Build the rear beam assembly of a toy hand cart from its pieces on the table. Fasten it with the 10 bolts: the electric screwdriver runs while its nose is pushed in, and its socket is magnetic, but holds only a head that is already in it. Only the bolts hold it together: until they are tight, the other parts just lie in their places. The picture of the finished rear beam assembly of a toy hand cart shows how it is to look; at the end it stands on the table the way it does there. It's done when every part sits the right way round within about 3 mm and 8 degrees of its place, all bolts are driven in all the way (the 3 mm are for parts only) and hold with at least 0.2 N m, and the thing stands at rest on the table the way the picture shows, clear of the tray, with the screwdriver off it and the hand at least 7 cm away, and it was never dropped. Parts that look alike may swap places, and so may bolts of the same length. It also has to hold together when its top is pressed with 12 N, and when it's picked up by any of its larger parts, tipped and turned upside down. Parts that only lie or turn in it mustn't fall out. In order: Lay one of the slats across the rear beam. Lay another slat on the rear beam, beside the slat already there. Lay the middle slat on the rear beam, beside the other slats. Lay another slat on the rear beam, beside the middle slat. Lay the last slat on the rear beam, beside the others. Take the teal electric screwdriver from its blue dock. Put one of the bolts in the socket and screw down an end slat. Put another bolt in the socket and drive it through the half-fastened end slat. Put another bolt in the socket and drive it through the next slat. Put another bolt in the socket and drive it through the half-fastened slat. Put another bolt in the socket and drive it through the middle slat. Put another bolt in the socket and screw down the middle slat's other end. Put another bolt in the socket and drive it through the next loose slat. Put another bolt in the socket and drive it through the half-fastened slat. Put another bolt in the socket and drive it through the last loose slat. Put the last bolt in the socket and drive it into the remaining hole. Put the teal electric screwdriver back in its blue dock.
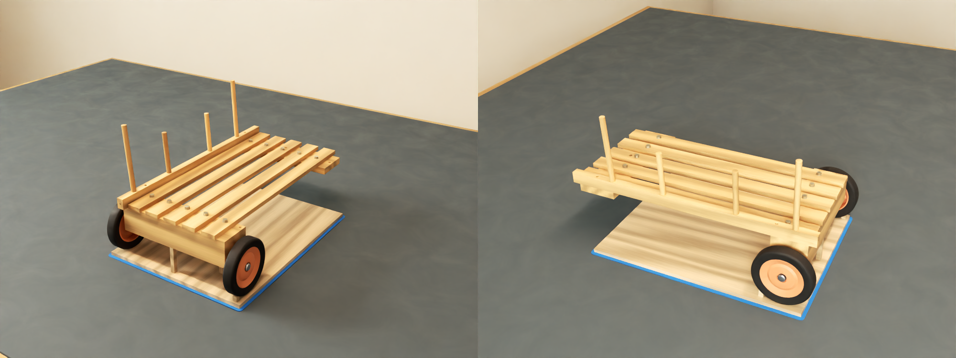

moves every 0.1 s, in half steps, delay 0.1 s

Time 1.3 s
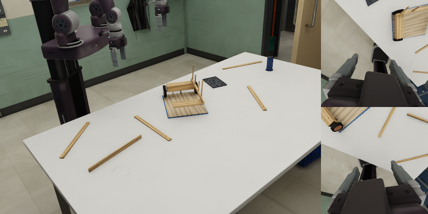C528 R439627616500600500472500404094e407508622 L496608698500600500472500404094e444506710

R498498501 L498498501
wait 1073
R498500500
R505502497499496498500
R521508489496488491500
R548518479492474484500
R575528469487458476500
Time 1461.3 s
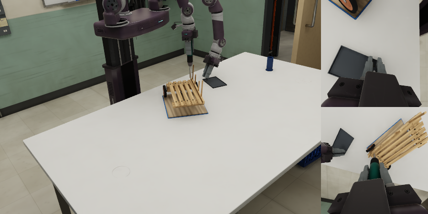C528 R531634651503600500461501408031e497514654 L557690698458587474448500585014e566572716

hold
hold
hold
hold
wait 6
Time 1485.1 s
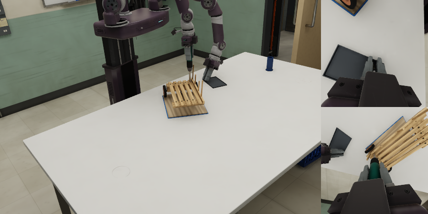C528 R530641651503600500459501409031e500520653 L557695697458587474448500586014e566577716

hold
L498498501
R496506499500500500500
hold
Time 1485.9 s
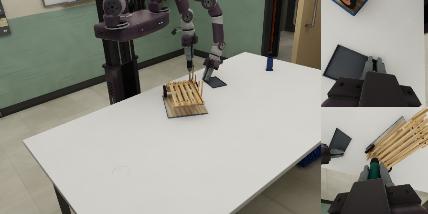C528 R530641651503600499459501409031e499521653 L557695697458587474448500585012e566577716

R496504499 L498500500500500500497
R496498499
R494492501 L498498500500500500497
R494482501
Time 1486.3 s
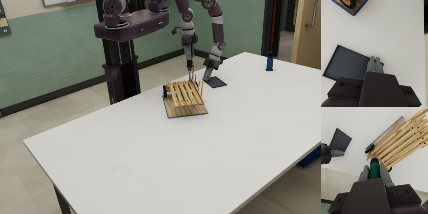C528 R530640651502600500459501409031e499520653 L557695697458587474448500586000e566577716

R496472499
R497460497
R496460499
R498466501
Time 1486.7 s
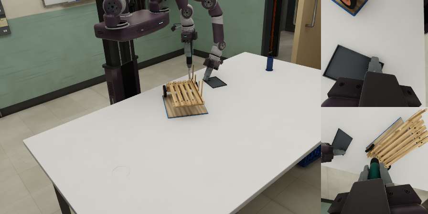C528 R530635651503600500459501409031e496516653 L557695697457587474448500586000e566577716

R498478501
R498488500
hold
hold
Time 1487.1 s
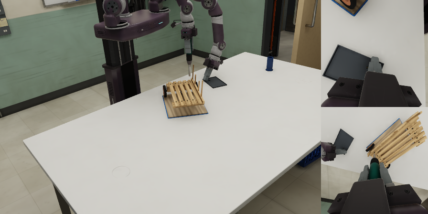C528 R530631651502600499459501409031e494513653 L557695697457587474448500586000e566577716

hold
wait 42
L498498500500500500517
hold
hold
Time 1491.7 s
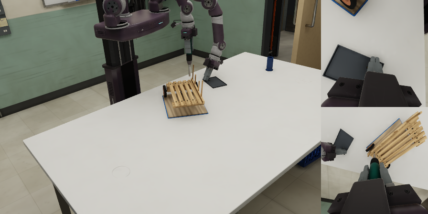C528 R530631651502600499459501409031e494513653 L557695697457587474448500586016e566577716

hold
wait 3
L496494501
L496488501
L498482501
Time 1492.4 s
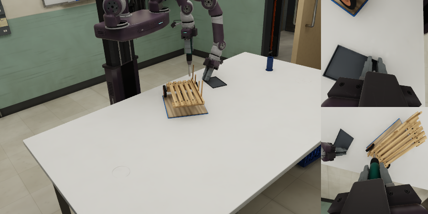C528 R530631651502600499459501409031e494513653 L557694697457587474448500586017e566577716

L500478500
L498480500
L498486500
L496492499
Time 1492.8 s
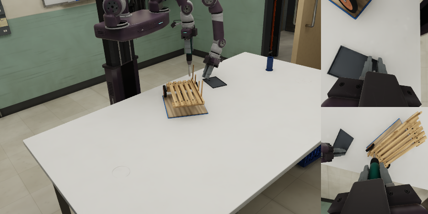C528 R530631651502600499459501409031e494513653 L557691697458587474448500585017e566573716

hold
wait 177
L496496501
L496492499502498500500
L498488500504492501496
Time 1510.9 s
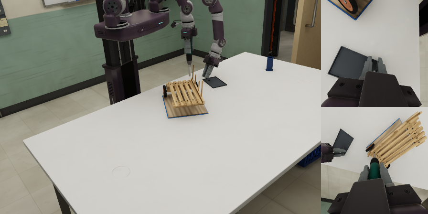C528 R530631651502600499459501409031e494513653 L557690697457587474448500586017e567572716

L500486500510482502500
L500488502518470504496
L500492500523458508500
L500496500527446508500
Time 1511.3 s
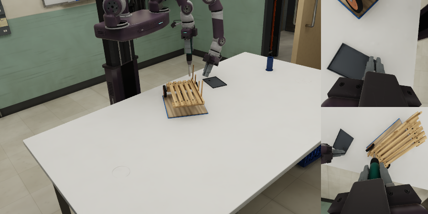C528 R530631651502600499459501409031e494513653 L557688698459588475438493578008e567569715

L500500500531438509500
L500500502533434510500
L500500502533432510500
L501500502531432509500
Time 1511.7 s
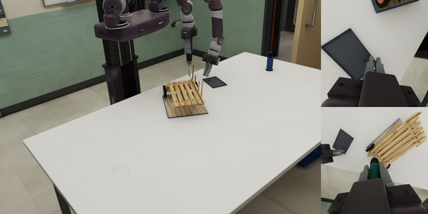C528 R530631651502600499459501409031e494513653 L557688698463590477412475541008e567568714

L500502500531432509500
L498502500529432509500
L500500500529430509500
L500500502527430508500
